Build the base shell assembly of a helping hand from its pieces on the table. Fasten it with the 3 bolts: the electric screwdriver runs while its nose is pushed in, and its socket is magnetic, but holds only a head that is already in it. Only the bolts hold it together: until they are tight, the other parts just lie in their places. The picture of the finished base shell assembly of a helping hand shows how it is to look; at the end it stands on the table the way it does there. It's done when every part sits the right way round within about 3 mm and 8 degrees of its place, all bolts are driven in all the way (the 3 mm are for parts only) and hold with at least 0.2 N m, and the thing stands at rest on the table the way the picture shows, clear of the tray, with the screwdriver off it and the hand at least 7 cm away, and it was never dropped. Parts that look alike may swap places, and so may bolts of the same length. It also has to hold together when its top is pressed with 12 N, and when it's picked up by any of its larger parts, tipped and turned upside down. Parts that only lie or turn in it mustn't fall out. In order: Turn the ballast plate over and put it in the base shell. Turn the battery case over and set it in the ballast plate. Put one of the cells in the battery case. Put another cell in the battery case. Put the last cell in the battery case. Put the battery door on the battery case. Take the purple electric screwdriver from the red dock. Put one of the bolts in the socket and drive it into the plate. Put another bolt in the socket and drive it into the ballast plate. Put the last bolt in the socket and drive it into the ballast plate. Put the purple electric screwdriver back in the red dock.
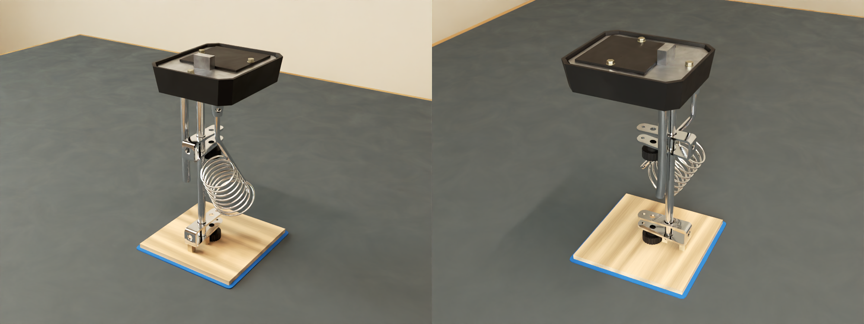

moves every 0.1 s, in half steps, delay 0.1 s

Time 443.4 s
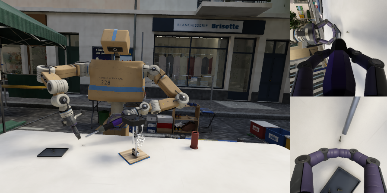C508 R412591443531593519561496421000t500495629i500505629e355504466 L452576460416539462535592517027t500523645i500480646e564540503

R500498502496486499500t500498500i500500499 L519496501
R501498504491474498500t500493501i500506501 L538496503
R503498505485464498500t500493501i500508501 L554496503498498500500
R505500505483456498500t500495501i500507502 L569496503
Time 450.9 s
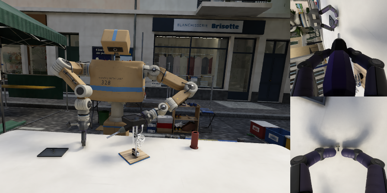C508 R418601445500600499468501595009t500487630i500513631e380494463 L482576460417538460535592517027t500523646i500480646e581522515

R498502500
R499502502
R499502504
R499502502
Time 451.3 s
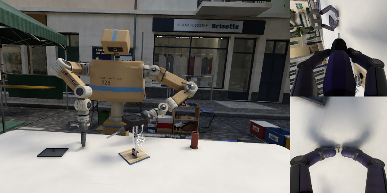C508 R418602445500600499468501595009t500487630i500513631e380495463 L482576460417538460535592517027t500523646i500480646e581522515

R499502502
R497504503
hold
R499496502
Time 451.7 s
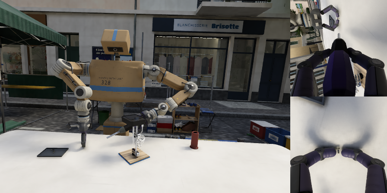C508 R418603445500600499468501595009t500487630i500513630e380495463 L482576460417538460535592517027t500523646i500480646e581522515

hold
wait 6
R497500503
Rt500502500i500499500
R497502503t500503499i500497499e500512500
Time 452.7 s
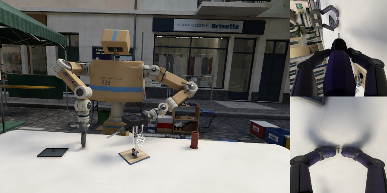C508 R418603445500600499468501595009t500487630i500513631e380495463 L482576460417538460535592517027t500523646i500480646e581522515

R499504502t500504498i500495497
R499504502t500504498i500494497
R499504502
hold
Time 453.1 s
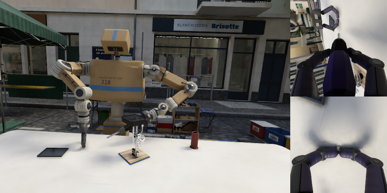C508 R418604445500600499468501595000t500491628i500508628e380496463 L481576460417538460535592517027t500523646i500480646e581522515

hold
Rt500501501i500500501
Ri500499500
Rt500502501
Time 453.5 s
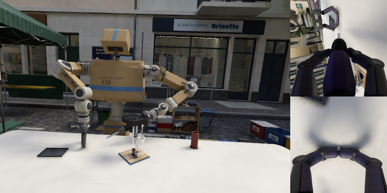C508 R418604444500600499468501595000t500492627i500507628e380497463 L482576460417538460535592517027t500523646i500480646e581522515

Ri500498499
Rt500502500
Rt500503499i500496498
Rt500504499i500495498
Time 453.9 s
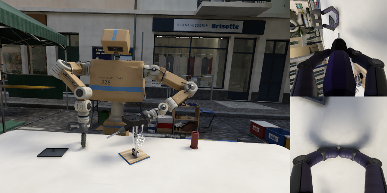C508 R418604444500600499468501595000t500492628i500507628e380497463 L482576460417538460535592517027t500523646i500480646e581522515

R497500505i500494498
R497498505t500505498i500493497
Rt500505498i500492496
R497498503t500506497
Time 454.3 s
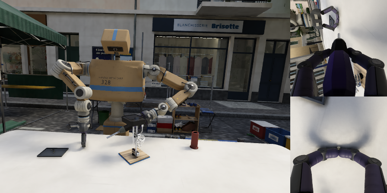C508 R418604445500600499468501595000t500493628i500507629e380496463 L482576460417538460535592517027t500523646i500480646e581522515

R499496502
R499494502
R499492502
R499488502i500491495
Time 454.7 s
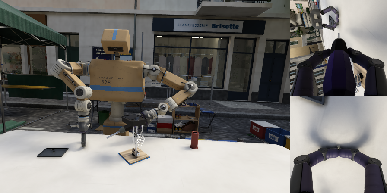C508 R418603445500600499467501595000t500493628i500507629e380496463 L481576460417538460535592517027t500523646i500480646e581522515

R499482502
R496476501
R496482501t500505497
R499492502
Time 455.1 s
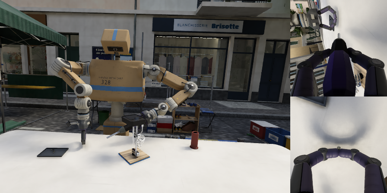C508 R418599445500600499468501595000t500493629i500507629e379494463 L482576460417538460535592517027t500523646i500480646e581522515

hold
hold
hold
hold
hold
hold
hold
hold
hold
hold
Ri500491494
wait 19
Rt500505498
hold
hold
hold
hold
hold
hold
hold
hold
hold
hold
hold
hold
Rt500504497
hold
hold
hold
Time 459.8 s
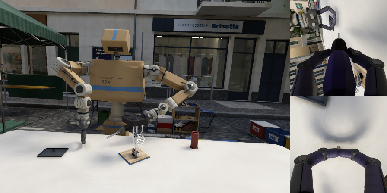C508 R418599445500600499468501595000t500493629i500507629e379493463 L482576460417538460535592517027t500523646i500480646e581522515

Ri500491493
hold
hold
hold
hold
hold
hold
hold
Lt500474488
hold
hold
hold
hold
hold
hold
Rt500504498
hold
hold
hold
hold
hold
hold
hold
hold
hold
hold
hold
hold
hold
hold
hold
hold
hold
Ri500490493
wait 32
R499494502
R498488500500504500500
R498484500500508500500
R496482501500516500500
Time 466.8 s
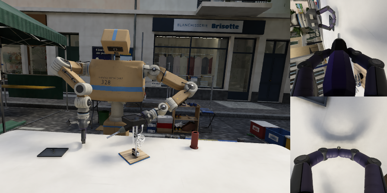C508 R418598445500600499469501595000t500493629i500507629e379493463 L482576460417538460535592517027t500523645i500480645e581522515

R494482500500524500500i500490492
R491486498500534500500
R491490498500542502500
R493494498500546502500
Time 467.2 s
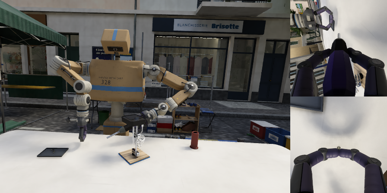C508 R417595444500600499486501599000t500493629i500507629e377491463 L482576460417538460535592517027t500523645i500480645e581522515

R493496498500546500500
R491496498500546500500
R491494496500546500500
R491494498500546500500
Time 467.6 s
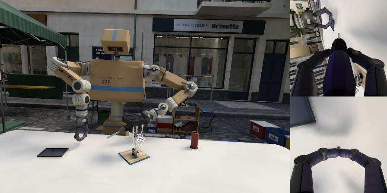C508 R415595443499600500521501598000t500493629i500507629e375493463 L482576460417538460535592517027t500523645i500480645e581522515

R491496498500544500500
R491494496500544500500
R491494498500546500500
R493496498500546500500
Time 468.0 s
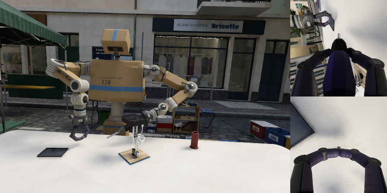C508 R413594442499600500553500585000t500493629i500507629e372495463 L482576460417538460535592517027t500523645i500480645e581522515

R493496498500546500500
R491494498498544500500e496502499
R491494498498546500500
R491494496500546500500
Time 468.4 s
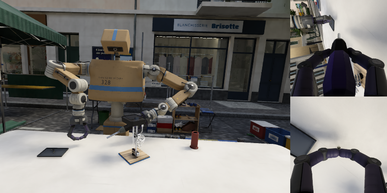C508 R412593441499600501579501562000t500493629i500507629e371497463 L482576460417539459535592517027t500523645i500480645e581522515

R491494496500546500500
R491496498500546500500
R491494498500546500500
R491496498500546500500
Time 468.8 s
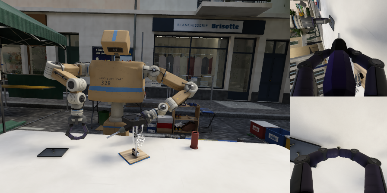C508 R410593440499600501595501531000t500493629i500507629e369498463 L482576460417539459535592517027t500523645i500480645e581522515

R493496498500544500500e502494500
R491494498500544500500
R491494498500546500500
R491496498500546500500t500504499e498502500
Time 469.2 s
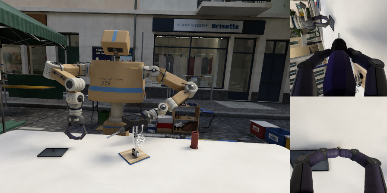C508 R409592439499600502600501496000t500493629i500507629e368498463 L482576460417538460535592517027t500523645i500480645e581522515

R491496498500546500500e502492500
R491494498500546500500
R491494496500544500500e498498500
R491496496500546500500
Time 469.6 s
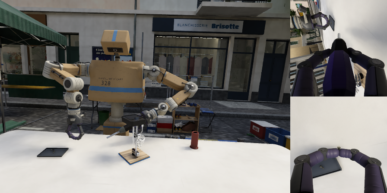C508 R408591438499600502593501462000t500493629i500507629e367498463 L482576460417538459535592516027t500523645i500480645e581522515

R493496498500544498500e498496500
R494496501501542498500
R497496503503536495500
R501496506507528488500
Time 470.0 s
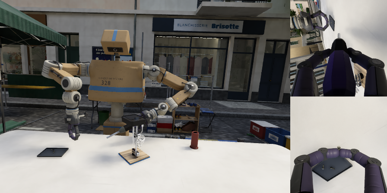C508 R406591437501600503575501434000t500493629i500507629e366497463 L482576460417538459535592516027t500523645i500480645e581522515

R506496509510518481500
R510498514512510474500e469510508
R513498517515504471500
R514498515513500472500
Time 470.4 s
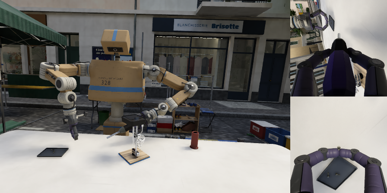C508 R408591439515599509563498423000t500494629i500507629e360499464 L482576460417539460535592517027t500523645i500480645e581521515

R512500514512500474500 L497498503
R509498510508500482500 L486494502
R504498509505500488500 L469494502
L452496504
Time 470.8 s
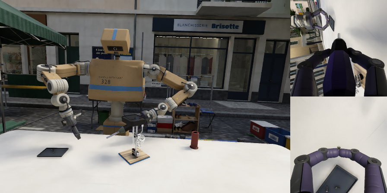C508 R412591442531593517562494422000t500494629i500507629e355503466 L480576460417539460535592517027t500523645i500480645e580522515

R499496502501500498500 L437496504
L420494504
L415492505
L421494506e452556467
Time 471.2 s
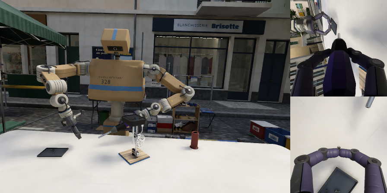C508 R412591442534592519562493422000t500494629i500507629e355503466 L467576460417538460535592517027t500523645i500480645e574531511

L437494506
L456494505
L472494503
L486498503
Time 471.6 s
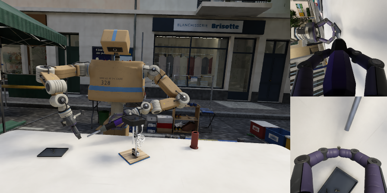C508 R412591442534592519562493422000t500494629i500507629e354504466 L453575460417539459535592517027t500523645i500480645e565541505

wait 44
Rt500503499
hold
hold
hold
hold
hold
hold
hold
hold
hold
hold
hold
hold
hold
hold
hold
Ri500489491
hold
hold
hold
hold
R503500505
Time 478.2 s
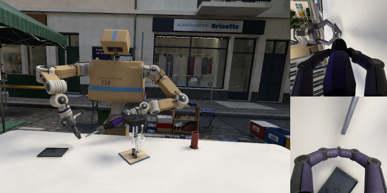C508 R412591442534592519562493422000t500493629i500507629e354504466 L451575461417539460535592517027t500523645i500480645e563542505

R510504508
R513504509
R512504507
R512504507
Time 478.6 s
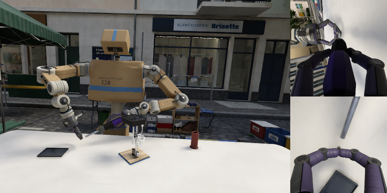C508 R414592443534592519562493422000t500493629i500507629e355505466 L451575461417539460535592517027t500523645i500480645e563542505

R512502507
R510500508
R505496505
R501494504
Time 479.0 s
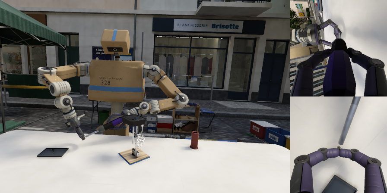C508 R417593444534592519562493422000t500493629i500507629e357506466 L451575461417539460535592517027t500523645i500480645e563542505

hold
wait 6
R500498502
R501498504
R501498506
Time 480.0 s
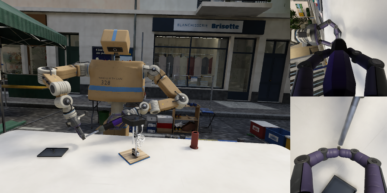C508 R417593444534592519562493422000t500493629i500507629e357506466 L451575461417539460535592517027t500523645i500480645e563542505

R503496503
R503496503
hold
R501496504
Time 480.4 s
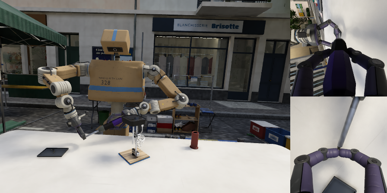C508 R418592445534592519562493422000t500493629i500507629e357506466 L451575461417539460535592517027t500523645i500480645e563542505

R501496504
R503496503
R503496503
hold
R499494502
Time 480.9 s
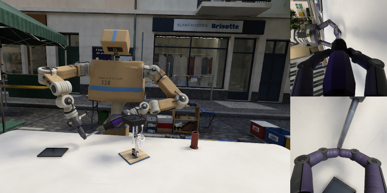C508 R418592445534592519562493422000t500493629i500507629e357506466 L451575461417539460535592517027t500523645i500480645e563542505

R499496502
hold
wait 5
R500498502
R500498500
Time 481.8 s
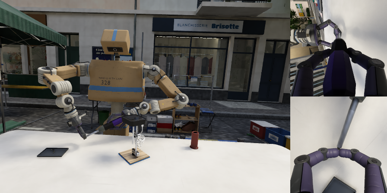C508 R418592445534592519562493422000t500493629i500507629e357506466 L451575461417539460535592517027t500523645i500480645e563542505

R500498500
hold
R500496502
hold
hold
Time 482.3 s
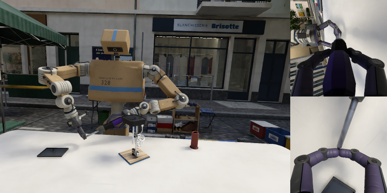C508 R418592445534592519562493422000t500493629i500507629e357506466 L451575461417539459535592517027t500523645i500480645e563542505

R500498502
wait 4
R499496504500504500500
R499496504502508501500
R501496504505512503500
